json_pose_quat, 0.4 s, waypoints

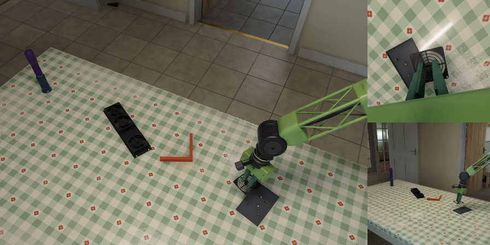R 1090 -194 58, 23 11 -97, 39 -92 -1, 16. Base. Camera 1441 269 1084, -15 -61 -78, -97 24 0
{"arm": {"position": [1.090, -0.194, 0.058], "rotation": [0.030, -0.972, -0.198, -0.126], "gripper": 0.016}, "base": [0.000, 0.000, 0.000]}

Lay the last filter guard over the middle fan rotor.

{"arm": {"gripper": 0.000}, "base": [0.013, -0.011, -0.002]}
